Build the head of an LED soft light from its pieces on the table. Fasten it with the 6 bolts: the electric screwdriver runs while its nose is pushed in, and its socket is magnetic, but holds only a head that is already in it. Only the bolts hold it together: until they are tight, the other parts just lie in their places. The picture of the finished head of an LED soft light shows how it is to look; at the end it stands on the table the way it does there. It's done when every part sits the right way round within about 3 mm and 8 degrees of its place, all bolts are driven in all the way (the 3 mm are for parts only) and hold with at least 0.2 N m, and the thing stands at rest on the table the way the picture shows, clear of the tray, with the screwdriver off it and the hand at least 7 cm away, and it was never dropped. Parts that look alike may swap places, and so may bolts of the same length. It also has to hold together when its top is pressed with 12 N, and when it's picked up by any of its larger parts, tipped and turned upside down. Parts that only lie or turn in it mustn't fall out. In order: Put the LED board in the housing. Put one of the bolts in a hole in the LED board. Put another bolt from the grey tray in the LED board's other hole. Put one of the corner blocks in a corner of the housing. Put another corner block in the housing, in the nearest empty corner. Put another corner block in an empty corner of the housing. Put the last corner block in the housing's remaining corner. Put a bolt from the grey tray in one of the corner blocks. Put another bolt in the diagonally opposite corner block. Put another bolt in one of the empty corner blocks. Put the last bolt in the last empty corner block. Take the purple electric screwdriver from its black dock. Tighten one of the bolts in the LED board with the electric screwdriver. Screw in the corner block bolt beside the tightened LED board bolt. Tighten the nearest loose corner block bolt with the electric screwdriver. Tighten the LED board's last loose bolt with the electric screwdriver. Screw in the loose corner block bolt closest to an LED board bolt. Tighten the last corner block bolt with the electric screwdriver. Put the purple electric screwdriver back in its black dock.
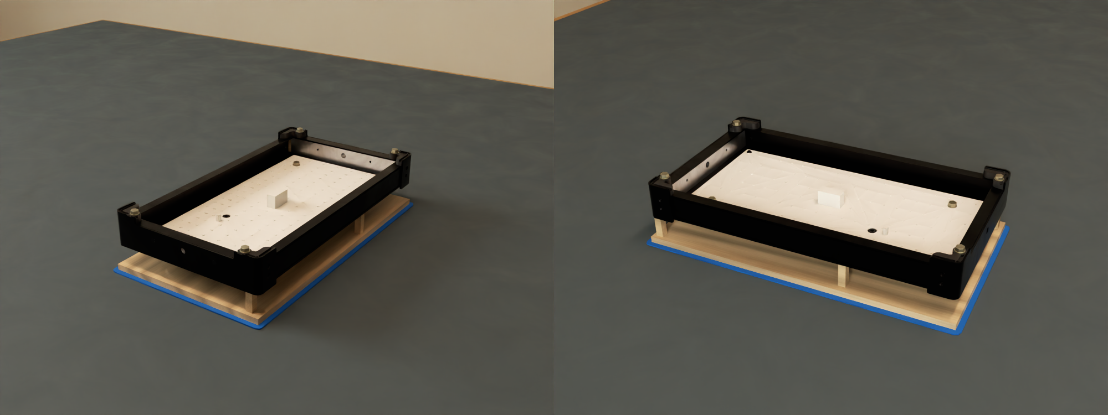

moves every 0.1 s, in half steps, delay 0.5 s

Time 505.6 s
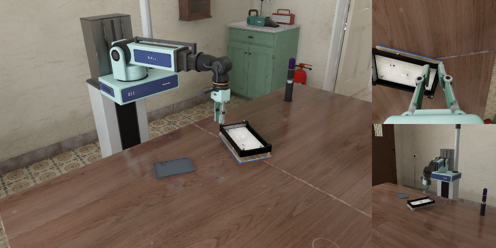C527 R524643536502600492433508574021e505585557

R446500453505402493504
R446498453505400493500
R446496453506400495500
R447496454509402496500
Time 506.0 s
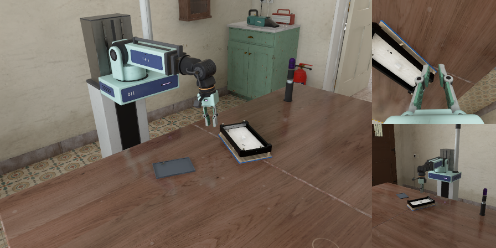C527 R516643529513599500406512532021e491586547

R449498454510402497497
R447502454508402498500
R446502453509402500500
R443504452512402506500
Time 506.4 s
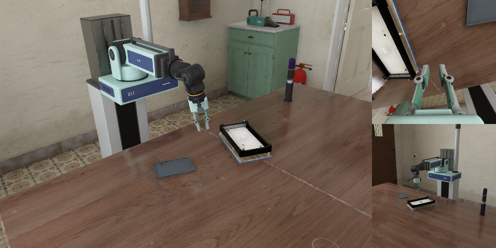C527 R506643521514598512405517475025e484586534

R442506453514404515500
R443510454517410530500
R445514455515416544500
R449516458510422557500
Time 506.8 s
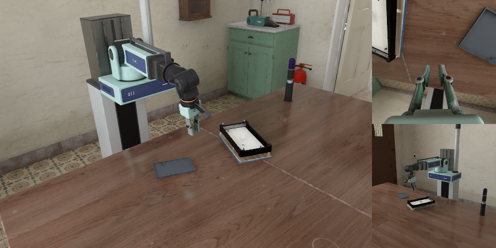C527 R497643513506597523435521427022e481586521

R451518459504426564500
R452518461495430569500
R455516462488432568500
R460514464479436563500
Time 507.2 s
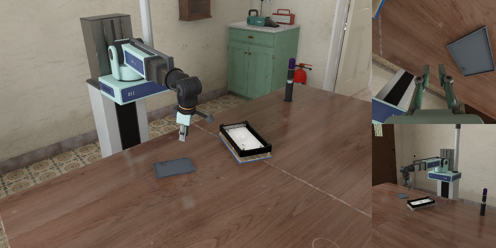C527 R487644505478593528479523405022e487589510

R464516466476440556500
R470522470477450544500
R476528478481462534500
R487532486487476519500
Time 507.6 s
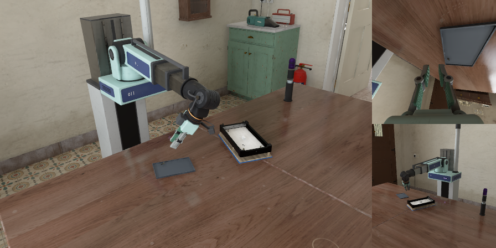C527 R478648497436576509512522403022e500601512

R495530494
R501518497496496502500
hold
hold
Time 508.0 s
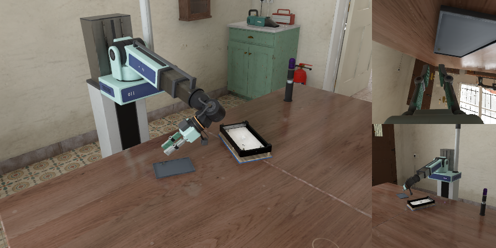C527 R472651492418554478536518408022e503614523

R500500500
hold
hold
hold
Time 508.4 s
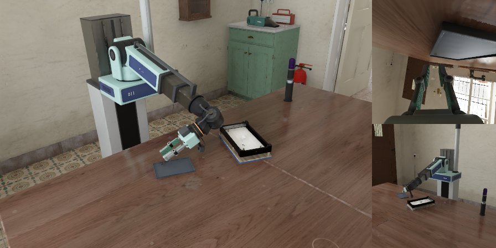C527 R472655491418550472540516410022e503619525

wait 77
R500502500500500500497
R500506500500498500500
R499510498500498500493
R499512498
R496514497500498500496
R496514497500496500500
R497516499
R496516500
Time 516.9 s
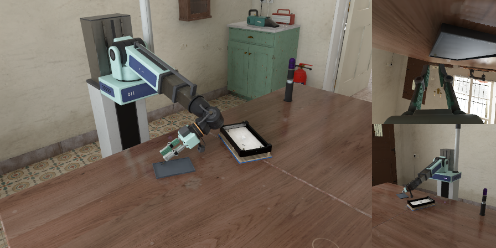C527 R472656491418550472540516410016e503620525

R494516501
R493512499
R495510498
R496508497
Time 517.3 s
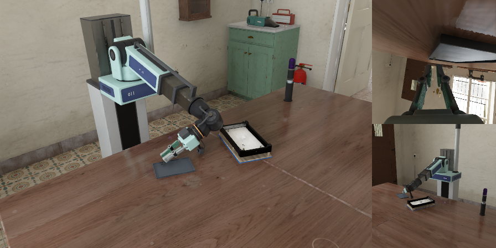C527 R471658491418550471542516411012e502622526

R497508499
R497506499
R500500500
hold
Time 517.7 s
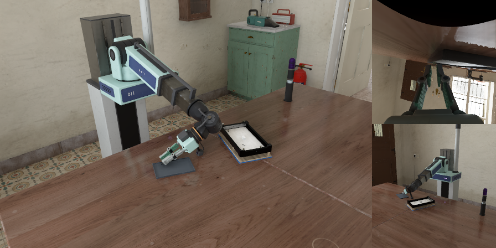C527 R470660491418550470542516411012e501624526

hold
hold
hold
hold
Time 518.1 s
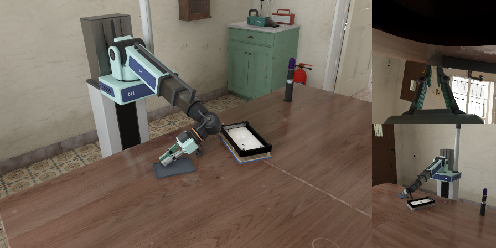C527 R470661491418549470542516411012e501625526

hold
R500500500500500500495
hold
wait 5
R500500500500500500496
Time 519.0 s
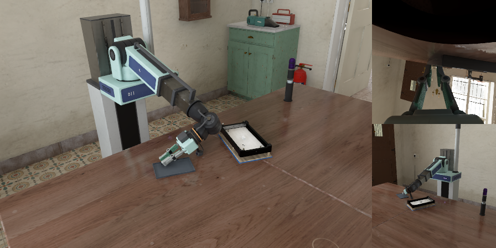C527 R470661491418550470542516411006e501624526

hold
hold
R500500500500500500508
hold
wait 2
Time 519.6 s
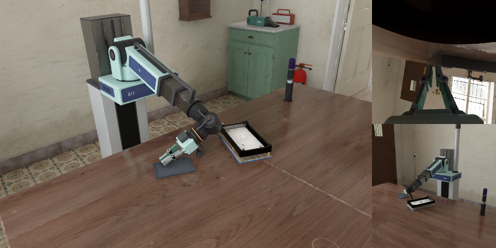C527 R470661491418550470542516411006e501624526

hold
hold
hold
hold
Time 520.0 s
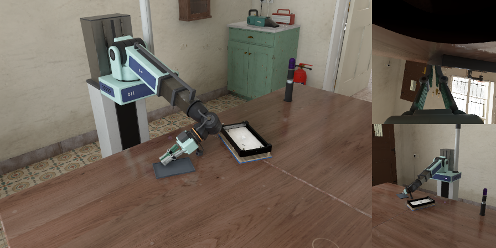C527 R470661491418549470542516411006e501624526

hold
hold
hold
R501500497
R500496496
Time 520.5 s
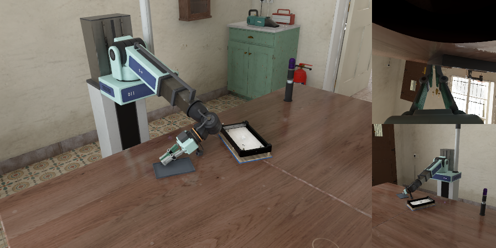C527 R470661491418549470542516411005e501624526

R503496492
R503496492
R504500489
R502500490
R502500490
R502500490
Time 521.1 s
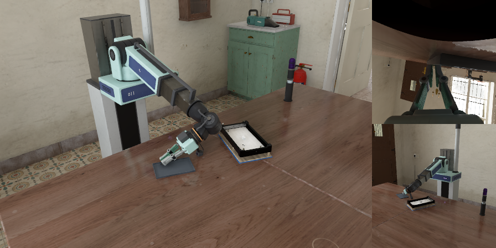C527 R470661490418550470542516411005e501624525

hold
hold
hold
hold
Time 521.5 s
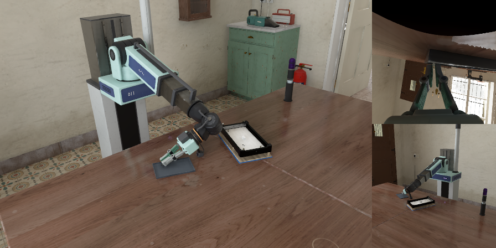C527 R471661488418550470542516411005e502624524

hold
hold
R500500500500500500514
R500500500500500500508
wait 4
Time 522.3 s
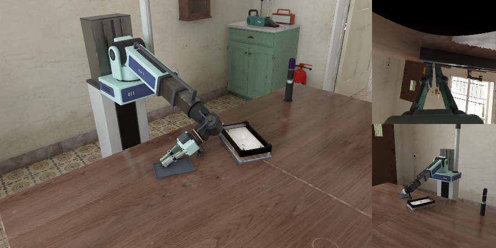C527 R471661487418550470542516411005e502624523

hold
hold
hold
hold
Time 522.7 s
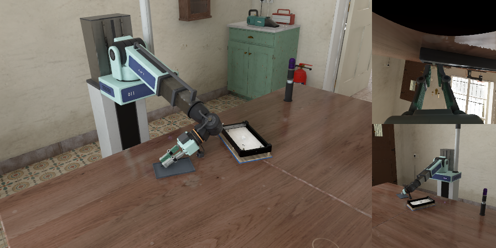C527 R471661487418550470542516411014e502624523

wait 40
R500496500
R503486501497500499500
R504476503494502501504
R504478505487504500500
R507484505481506502507
R507490505477506502500
R509492505478506504500
R507496505484504503500
